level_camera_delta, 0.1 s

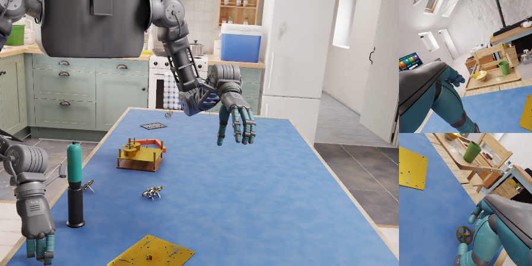R -312 544 794, -1 100 0, 50 1 -87, 27, tips 16 18 106, 16 76 108, 7 44 74, -10 40 67. L 98 307 1000, -6 91 -41, -36 36 86, 96, tips 15 12 123, 21 -106 124, 4 -106 125, -13 -107 122. Base. Camera 567, 2 28 96, 100 -6 0

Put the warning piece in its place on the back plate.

R500504500500500500501t500500500i500499500m500500500r500500500 L500500500500500500500 B500500500
